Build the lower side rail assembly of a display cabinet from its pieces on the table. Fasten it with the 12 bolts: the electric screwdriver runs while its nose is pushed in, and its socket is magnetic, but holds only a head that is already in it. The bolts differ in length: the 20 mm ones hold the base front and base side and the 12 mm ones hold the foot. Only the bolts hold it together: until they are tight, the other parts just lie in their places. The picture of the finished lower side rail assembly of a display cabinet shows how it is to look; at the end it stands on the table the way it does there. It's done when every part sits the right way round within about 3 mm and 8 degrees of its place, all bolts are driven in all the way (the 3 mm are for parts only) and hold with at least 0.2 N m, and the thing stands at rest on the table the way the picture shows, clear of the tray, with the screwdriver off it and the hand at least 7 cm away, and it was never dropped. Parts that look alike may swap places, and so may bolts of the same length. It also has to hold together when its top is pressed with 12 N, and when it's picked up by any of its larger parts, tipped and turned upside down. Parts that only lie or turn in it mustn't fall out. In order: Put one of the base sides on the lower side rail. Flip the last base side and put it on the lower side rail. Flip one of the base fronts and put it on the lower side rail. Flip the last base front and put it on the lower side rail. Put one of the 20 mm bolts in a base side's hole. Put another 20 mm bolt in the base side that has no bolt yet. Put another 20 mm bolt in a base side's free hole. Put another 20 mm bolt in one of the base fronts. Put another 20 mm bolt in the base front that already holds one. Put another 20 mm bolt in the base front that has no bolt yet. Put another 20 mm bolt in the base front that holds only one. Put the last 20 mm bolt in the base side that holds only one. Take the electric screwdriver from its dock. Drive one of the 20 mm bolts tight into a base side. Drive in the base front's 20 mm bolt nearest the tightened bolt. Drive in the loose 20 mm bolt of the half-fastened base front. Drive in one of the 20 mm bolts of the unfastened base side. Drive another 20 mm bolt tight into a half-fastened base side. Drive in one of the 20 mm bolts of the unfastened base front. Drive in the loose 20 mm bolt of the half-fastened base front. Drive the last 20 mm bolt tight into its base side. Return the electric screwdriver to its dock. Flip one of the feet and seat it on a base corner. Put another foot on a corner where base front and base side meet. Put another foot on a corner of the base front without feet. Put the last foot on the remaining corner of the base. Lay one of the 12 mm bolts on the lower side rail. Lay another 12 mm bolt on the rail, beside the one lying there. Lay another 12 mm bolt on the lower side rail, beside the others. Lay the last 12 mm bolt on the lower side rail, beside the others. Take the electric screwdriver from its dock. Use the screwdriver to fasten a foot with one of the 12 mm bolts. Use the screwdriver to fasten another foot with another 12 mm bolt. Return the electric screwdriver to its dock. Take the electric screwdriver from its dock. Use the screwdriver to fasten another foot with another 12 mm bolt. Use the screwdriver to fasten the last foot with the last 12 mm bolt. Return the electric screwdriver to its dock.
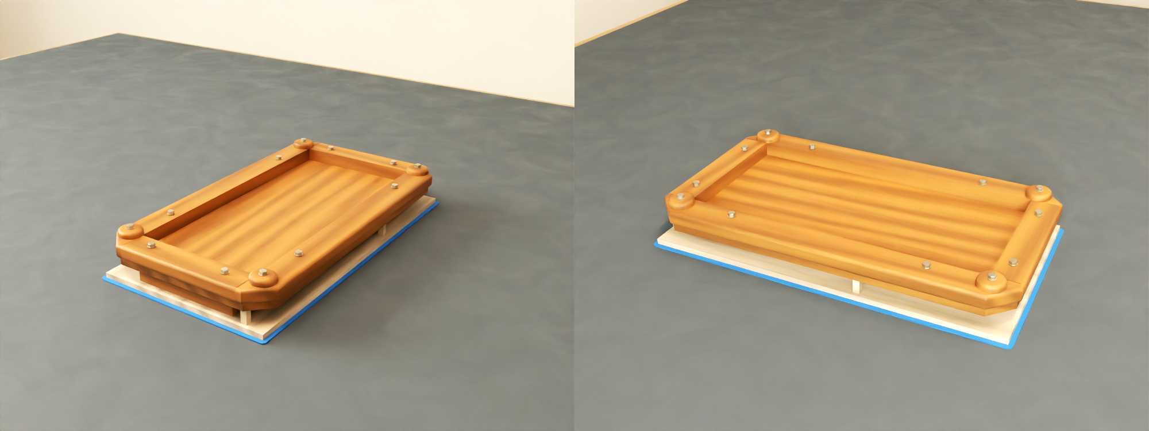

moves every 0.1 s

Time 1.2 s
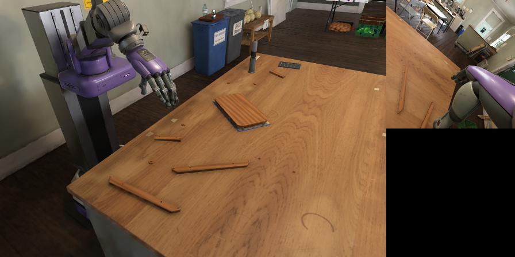C535 R476577411500600500583500444093t515490622i521603619m504605623r487605619l472601598e439536444

R499499501
hold
R499499500
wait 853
Ri501500500r500496501
Rm501500500r500473503l501488505
Ri502500500m502500500r501446490l504462505
Rm502500500r503438468l508441489
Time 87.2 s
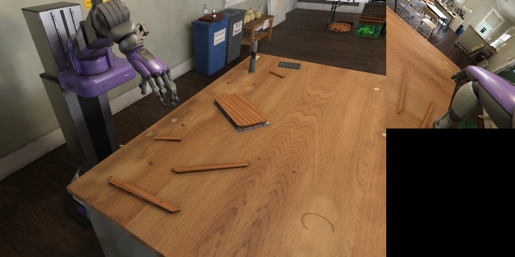C535 R476577411500600500583500444093t515490622i522603619m505605623r487577622l473587604e439536444

Rr504455457l508447470
Rr502480472l507470472
Rr501495489l504489480
Rr500499497l502497492
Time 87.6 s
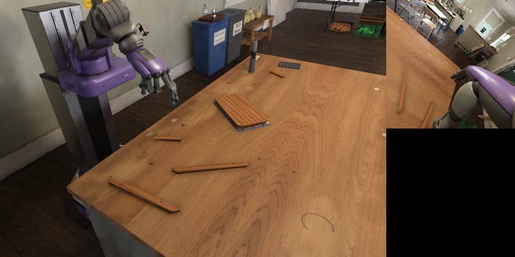C535 R476577411500600500583500444093t515490622i523603619m506605623r491532583l480534576e439536444

Rr500499497
Rr500499495l501500498
Rr500499497
R500499501t500501500m500499500
R504499509500498500500t500504500i500497501m500496500
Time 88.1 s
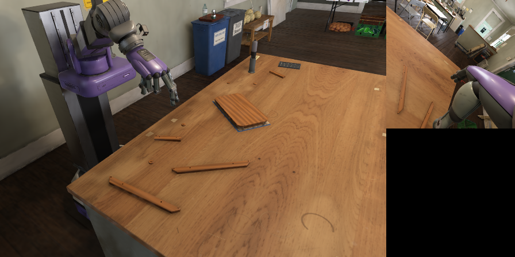C535 R476577411500600500583500444093t515490622i523603619m506605623r491532579l482532571e440536444

R511499520500496500500t500506500i500495502m500495500
R518499532500494500500t500508500i500493502m500492500
R524499540500493500500t500509500i500492502m500491500
R526499545500492500500t500510500i500491502m500489500
